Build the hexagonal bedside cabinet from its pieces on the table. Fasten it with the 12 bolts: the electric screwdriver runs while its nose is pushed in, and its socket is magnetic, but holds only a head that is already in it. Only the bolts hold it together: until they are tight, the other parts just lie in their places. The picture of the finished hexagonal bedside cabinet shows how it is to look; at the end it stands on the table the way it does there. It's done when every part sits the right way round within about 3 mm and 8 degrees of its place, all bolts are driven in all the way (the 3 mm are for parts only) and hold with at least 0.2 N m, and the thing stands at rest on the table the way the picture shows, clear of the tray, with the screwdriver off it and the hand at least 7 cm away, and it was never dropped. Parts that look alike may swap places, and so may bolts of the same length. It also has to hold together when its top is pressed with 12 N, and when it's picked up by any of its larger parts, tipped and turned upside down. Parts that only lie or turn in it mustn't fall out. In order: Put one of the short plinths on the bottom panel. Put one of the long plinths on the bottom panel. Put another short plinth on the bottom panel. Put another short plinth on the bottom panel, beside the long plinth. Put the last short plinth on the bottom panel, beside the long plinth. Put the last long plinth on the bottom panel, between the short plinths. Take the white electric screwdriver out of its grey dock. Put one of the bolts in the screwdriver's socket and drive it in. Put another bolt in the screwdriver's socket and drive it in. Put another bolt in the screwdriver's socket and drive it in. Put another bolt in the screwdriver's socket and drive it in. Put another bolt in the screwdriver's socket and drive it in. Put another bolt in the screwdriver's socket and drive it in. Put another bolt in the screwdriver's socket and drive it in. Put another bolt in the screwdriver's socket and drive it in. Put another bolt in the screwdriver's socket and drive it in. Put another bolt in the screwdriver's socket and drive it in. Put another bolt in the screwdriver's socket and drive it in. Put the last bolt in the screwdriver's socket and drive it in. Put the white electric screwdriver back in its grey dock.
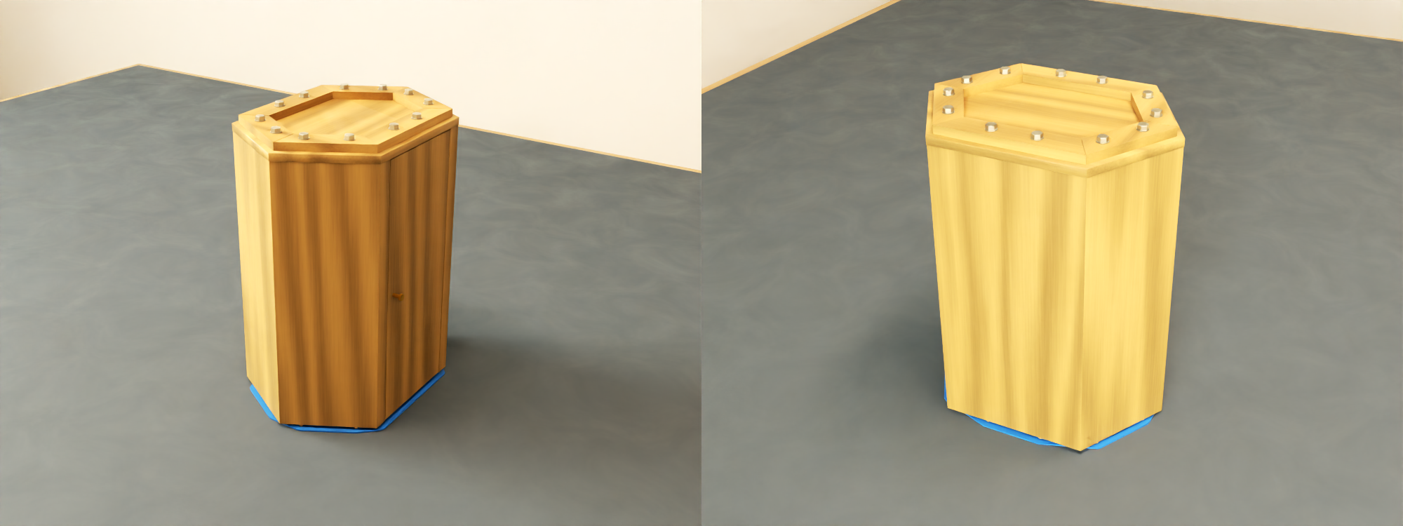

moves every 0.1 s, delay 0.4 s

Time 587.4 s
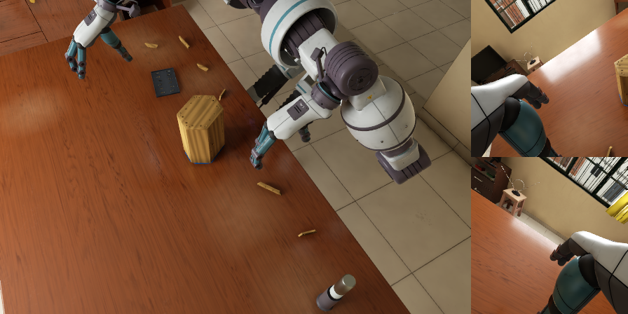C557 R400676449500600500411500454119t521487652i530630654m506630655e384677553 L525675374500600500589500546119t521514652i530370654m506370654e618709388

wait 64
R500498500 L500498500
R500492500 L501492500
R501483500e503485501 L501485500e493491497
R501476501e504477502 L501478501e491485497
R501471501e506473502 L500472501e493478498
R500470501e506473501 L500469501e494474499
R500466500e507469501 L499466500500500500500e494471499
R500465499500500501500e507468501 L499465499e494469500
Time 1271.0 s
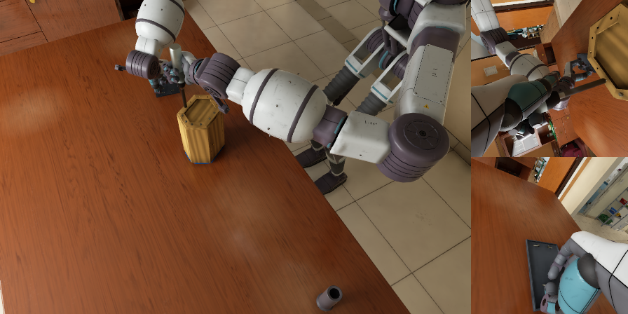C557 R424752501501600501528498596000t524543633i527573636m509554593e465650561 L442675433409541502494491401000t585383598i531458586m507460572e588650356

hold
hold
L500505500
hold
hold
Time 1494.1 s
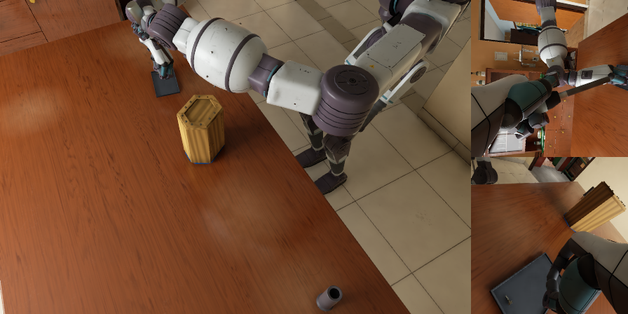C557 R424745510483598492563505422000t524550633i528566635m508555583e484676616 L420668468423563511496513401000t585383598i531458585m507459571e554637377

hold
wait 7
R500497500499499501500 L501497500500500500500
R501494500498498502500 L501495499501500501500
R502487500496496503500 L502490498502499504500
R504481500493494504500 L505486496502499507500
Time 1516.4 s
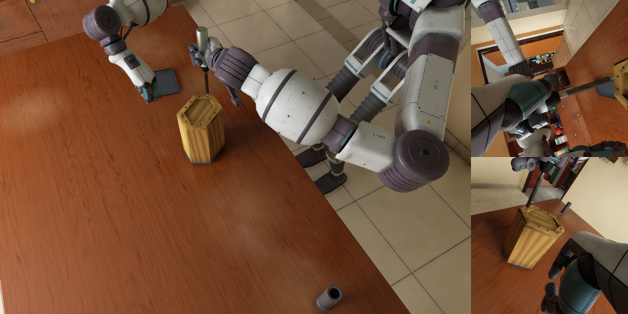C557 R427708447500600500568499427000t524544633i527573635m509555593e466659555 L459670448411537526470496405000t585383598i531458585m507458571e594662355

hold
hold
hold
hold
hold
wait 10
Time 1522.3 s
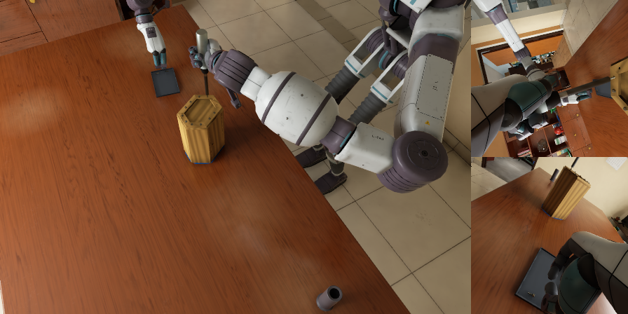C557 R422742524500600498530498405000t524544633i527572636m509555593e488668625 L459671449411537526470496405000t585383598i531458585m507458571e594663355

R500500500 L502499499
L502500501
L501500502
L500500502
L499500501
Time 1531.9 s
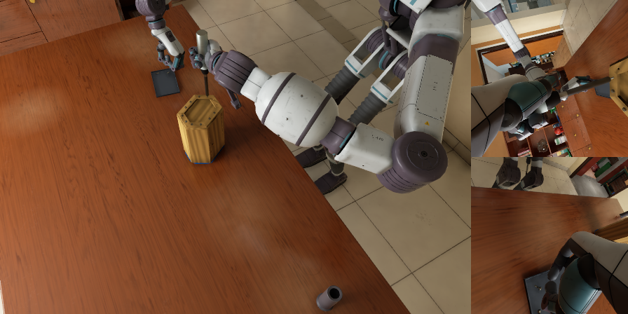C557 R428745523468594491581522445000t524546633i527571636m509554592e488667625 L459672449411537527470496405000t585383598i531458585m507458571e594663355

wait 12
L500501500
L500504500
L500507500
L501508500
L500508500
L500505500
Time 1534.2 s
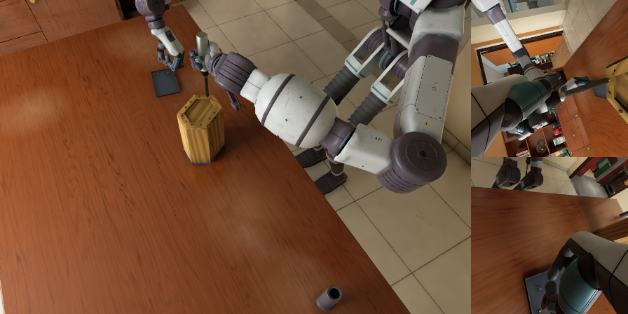C557 R428745523468594491581522445000t524546633i527571636m509554592e488667625 L459674449411538527470496405000t585383598i531458585m507458571e594664356

hold
hold
Le502513502
hold
R499502500501500497500 L500505500
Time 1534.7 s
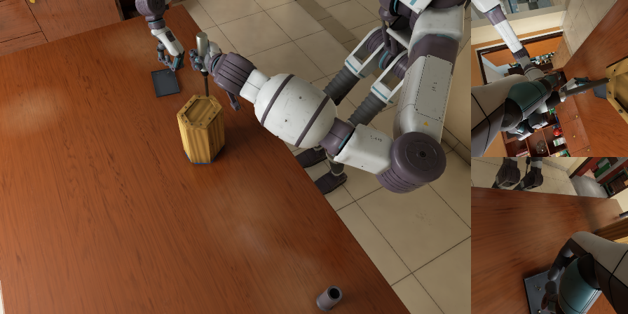C557 R428745523468594491581522445000t524546633i527571636m509554592e488667625 L459674449412538527469496405000t585383598i531458585m507458571e593664356

R498504501501500494500 L500504499
R496507501502499490500
R495510502504499486500
R495511501504499484500
R495511501504499484500 L500505499
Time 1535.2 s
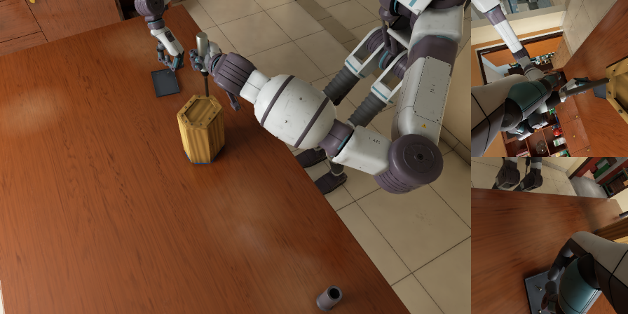C557 R428745523471595492581520445000t524546633i527571636m509554592e487667625 L459674449412538527469496405000t585383598i531458585m507458571e593667356

R496511501504499487500
R497511501503499491500
R498510500502499495500 L500503500
R499508500
R500506500 L500504500
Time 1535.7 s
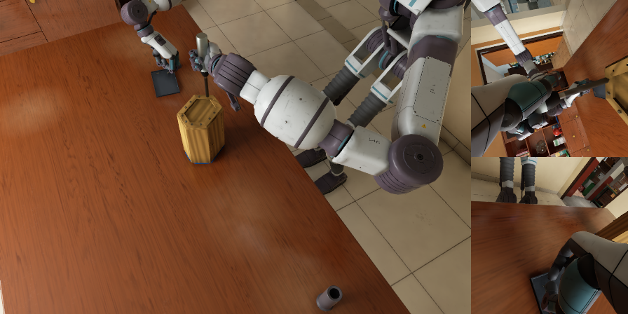C557 R427750524495600496585502448000t524546633i527571636m509554592e482672613 L459675449412538527469496405000t585383598i531458585m507458571e593667356

hold
R500502500
hold
hold
hold
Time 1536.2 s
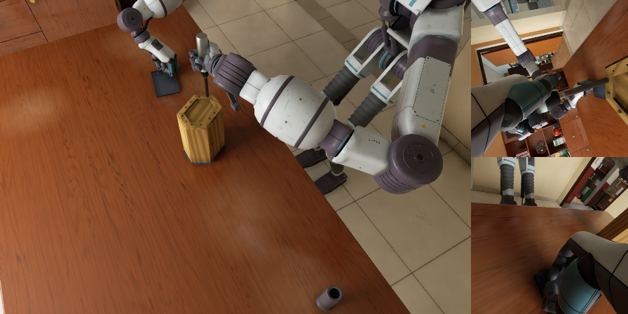C557 R427754525502600498586498449000t524546633i527571636m509554592e480675607 L459675449412538527469496405000t585383598i531458585m507458571e593667356

hold
L500504499
hold
Ri500501500
R499502500 L500504500
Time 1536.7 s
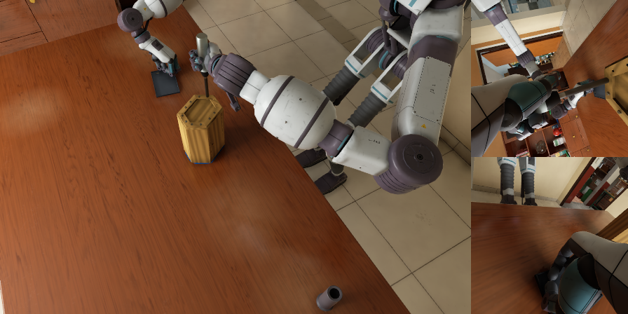C557 R427755525501600499586498449000t524546633i527571635m509554592e480675607 L459675449412538527469496405000t585383598i531458585m507458571e593667356

R500503500
R500503500t500504500i500496500
Rt500505500
Ri501496501 L500504499
Rt500500499i500499500
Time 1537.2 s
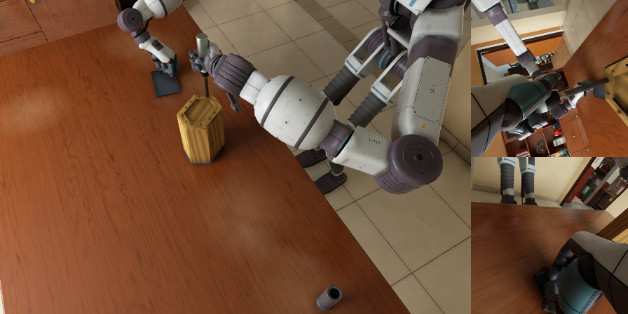C557 R427755525501600499586498449000t524546633i527571635m509554593e480675607 L459675449412538527469496405000t585383598i531458585m507458571e593667356

Rt500502499i500497499m500500498 L500505500
Rt501505498i501496498m500499496
Ri501496498
Rm500500496
Rt500503498m500500496
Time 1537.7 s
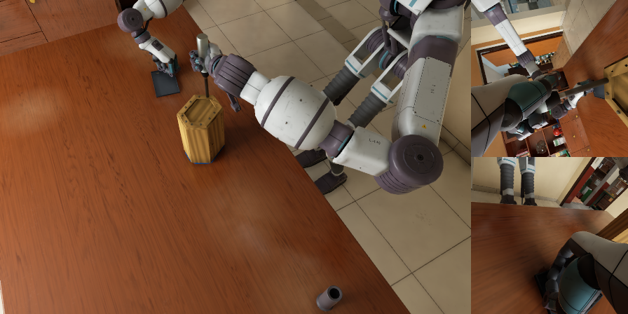C557 R427755524502600498586498449000t524549633i528568635m509554592e480675607 L459675449411538527469496405000t585383598i531458585m507458571e593667356

Rm500500496
Rm500500496
Rm500500496
Rm500500496
Rm500501497
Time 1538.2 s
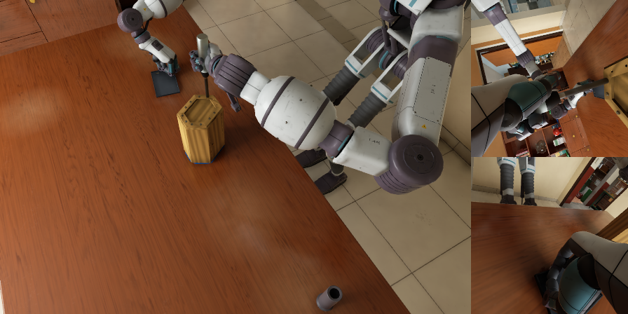C557 R427755524502600498586498449000t524551633i528567635m509554586e480675607 L459675449411538527469496405000t585383598i531458585m507458571e593667356

Rm500501498
Rm500502498e504514500
hold
hold
Ri500497499
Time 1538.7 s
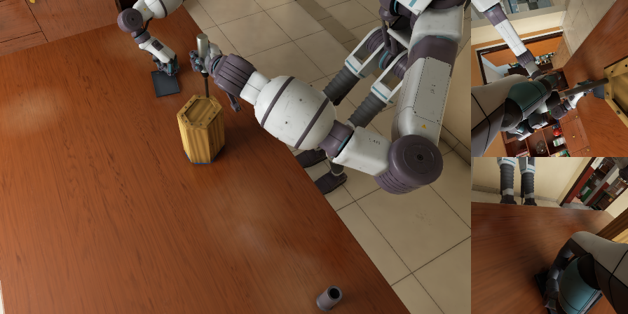C557 R427755524502600498586498449000t524551633i528567635m509554580e480675607 L459675449412538527469496405000t585383598i531458585m507458571e593667356

Rm500500501
hold
hold
hold
hold
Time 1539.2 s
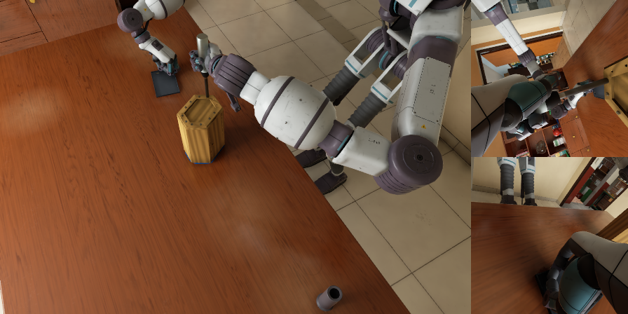C557 R427755525502600498586498449000t524551633i528567635m509556578e481679607 L459675449412538527469496405000t585383598i531458585m507458571e593667356

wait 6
L500505499
R499501500 L501504496503500502500
R499499500 L503502493506500504500
R499496499500500502500 L507500487511500506500
R500493498499500503500 L510500482515500508500
R502490498499500506500 L512500478518500510500
R503488499498500510500 L511501478519500511500
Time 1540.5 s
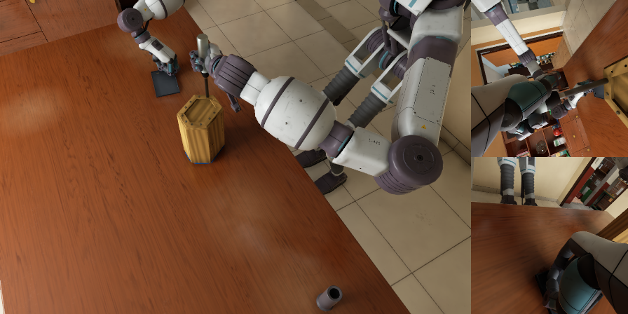C557 R427755525502600498586498449000t524551633i528567635m509556579e481678607 L459675448411537527469497405000t585383598i531458585m507458571e594668356

R504488499497500513500m500500499 L510502480517500510500
R505488499496500515500 L509502482515500508500
R505489498496500514500 L506501487510500506500
R505491498496500512500 L503498492505500504500
R504494498497500509500 L502495496
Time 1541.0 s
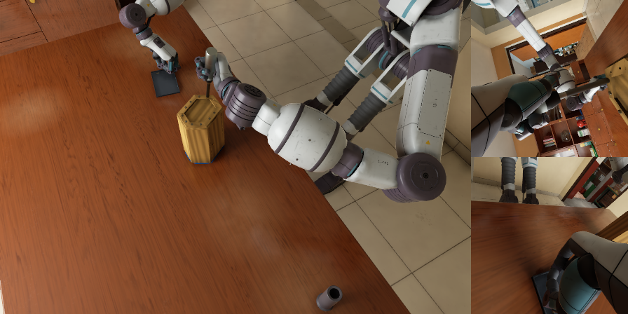C557 R427751524493600497586505449000t524551633i528567635m509556579e482676612 L463672440408518534469517407000t585383598i531458585m507458571e606687359

R502497500498500506500 L502493499
R500498500 L501493499
L501494499
hold
hold
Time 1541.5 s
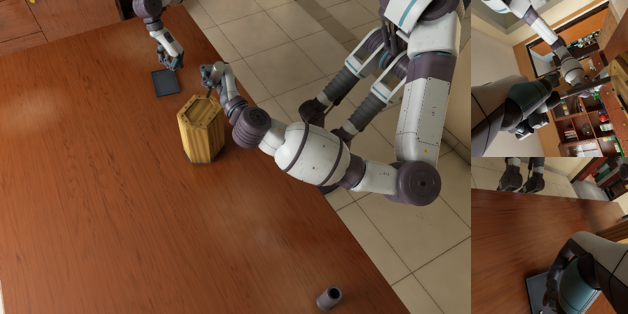C557 R428746523470595492583521448000t524551633i528567635m509556578e488672624 L466671434407504536467528410000t585383598i531458585m507458571e612700364

hold
hold
L500499500
hold
hold
hold
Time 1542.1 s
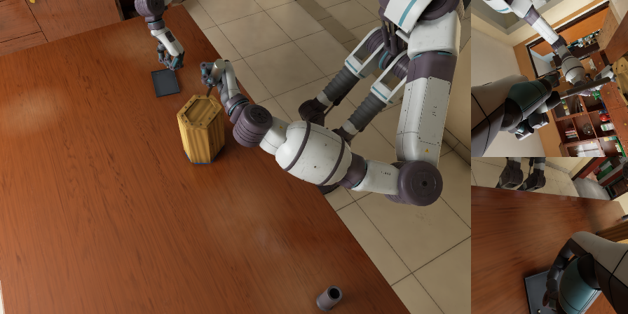C557 R428745523468594491582522448000t524551633i528567635m509556578e488671625 L466669434407503536467528410000t585383598i531458585m507458571e612699363

hold
hold
hold
hold
Rt501503498
hold
hold
hold
Rt501504498
hold
hold
hold
hold
hold
hold
R501500500
hold
hold
hold
hold
hold
hold
hold
hold
hold
hold
R500500500
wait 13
R500498500 L500498500
R500494500498499501500 L499495500500499499500
R501487499496498501500 L496490503500498498500
R503479498493496502500 L492484508499497498500
R505470496489493502500 L484479514499496497500
R506463494486492503500 L476477520498494496500
R507459489484491503500 L468478526498493495500
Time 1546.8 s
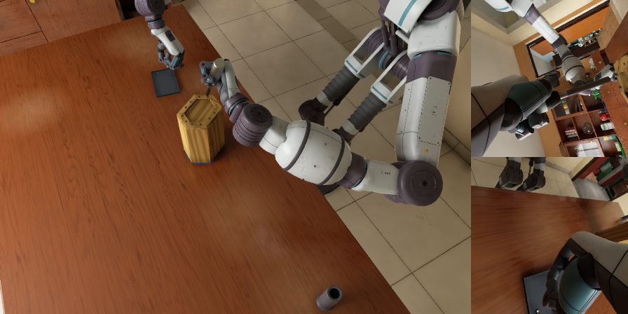C557 R428744523468594489583522448000t524550633i528566635m509556578e488671625 L466668434406504535467528410000t585383598i531458585m507458571e612699363

R510459484484490504500 L462482533498492494500
R512461480484490504500 L460488536498492494500
R512462477483490504500e503495505 L462492536498493494500
R512463475483490503500 L467497532498493495500
R513465473483489503500 L474501528498494496500
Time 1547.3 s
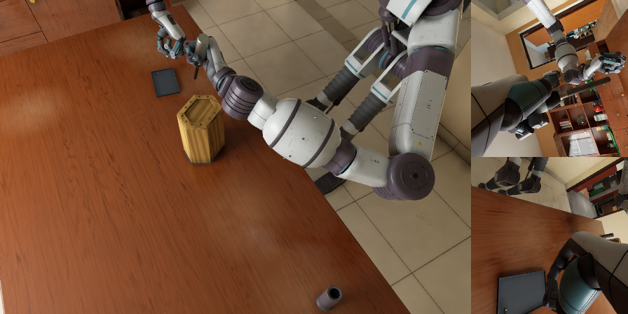C557 R432724517466586462589515456000t524550633i528566635m509556578e493667633 L452658445404511525479528406000t585383598i531458585m507458571e596684361

R514469471483489504500 L481505521498495496500
R514472468483490504500 L487507514
R513475466483490504500 L493507508499498498500
R512480465484491503500 L497508504
R509485467486491503500 L498503501
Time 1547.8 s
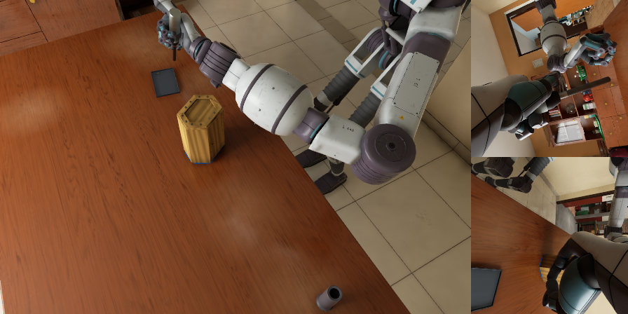C557 R438706504470571436594510468000t524550633i528566635m509556578e493666634 L437657459403517515490526404000t585383598i531458585m507458571e580665362

R506491469487492503500 L500503501500500498500
R503496473490494502500 L500500500
R502500479493496501500
R500502485495498501500
R500503491
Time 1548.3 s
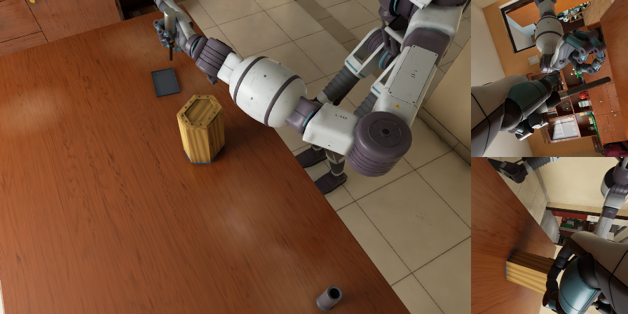C557 R444695486479549416598510481000t524550633i528566635m509556578e491673627 L433660463402519512493525404000t585383598i531458585m507458571e575656363

R500501495
R500500499
hold
hold
hold
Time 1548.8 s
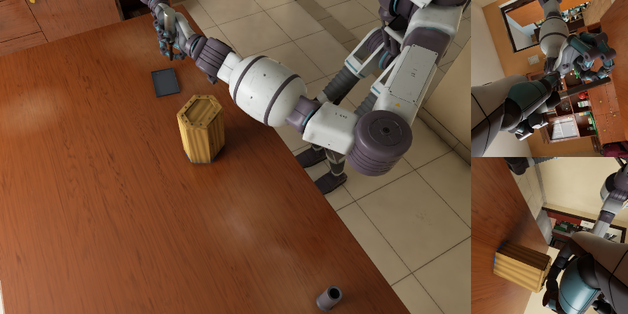C557 R445694477483540410598510485000t524550633i528566635m509556578e488679620 L433660463403520512494526404000t585383598i531458585m507458571e575655363

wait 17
Rt502504498
hold
hold
R500500499500498500500
R499500498501495499500t501504498
R497500496501492497500
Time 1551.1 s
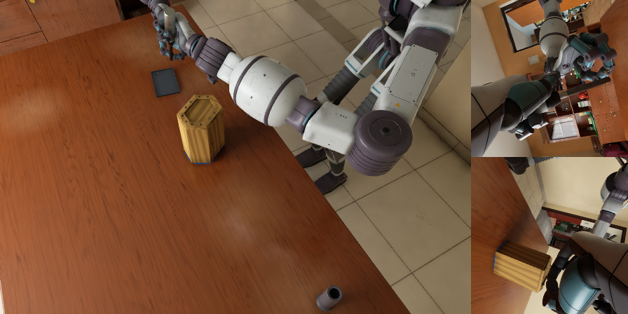C557 R445694477482540410598510485000t525550633i528566635m509556578e488679620 L433660463403520512493525404000t585383598i531458585m507458571e575655363

R496500495502490496500
R496501494502489496500
R497501493502488496500
R497501494502489497500
R497501494502490497500
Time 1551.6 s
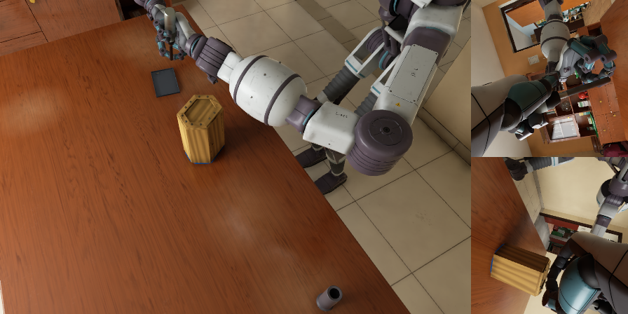C557 R445694476491541409600507493000t525550633i528566635m509556578e486680616 L434660463403519512494525404000t585383598i531458585m507458571e575655363

R498499496502493498500
R500499497e495496491
R501498498
R502498499
R502499499
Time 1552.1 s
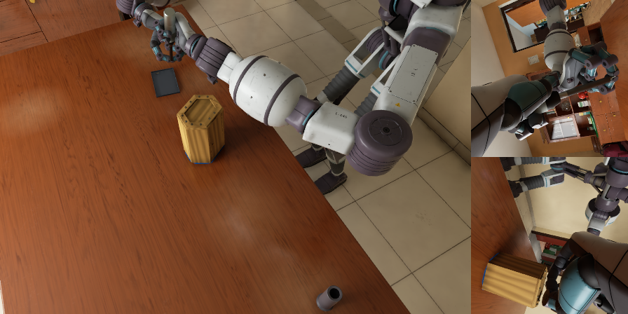C557 R444695473511544411599501512000t525550633i528566635m509556578e480681603 L433660463403520512494525404000t585383598i531458585m507458571e575655363

R501499499
hold
R501499499t500504498
R501499499
hold
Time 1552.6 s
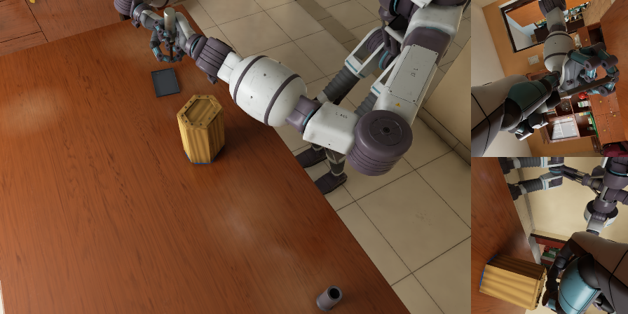C557 R444694473512545411599501514000t525550633i528566635m509556578e479680601 L434660463403520512493525404000t585383598i531458585m507458571e575655363

hold
hold
hold
hold
hold
